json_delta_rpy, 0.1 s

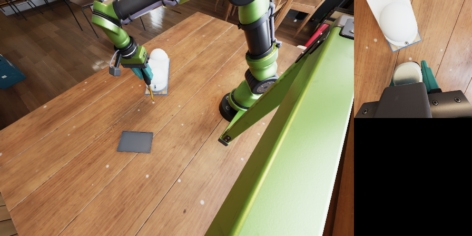R 377 233 171, -5 -25 -97, -88 -45 16, 34. Camera 21 451 527, 30 -36 -88, -77 -64 0

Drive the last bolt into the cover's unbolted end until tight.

{"arm": {"position": {"x": 6.5, "y": -3.6, "z": 5.9}, "rotation": {"roll": -2.6, "pitch": -3.3, "yaw": -2.1}, "grip": 0.26}}
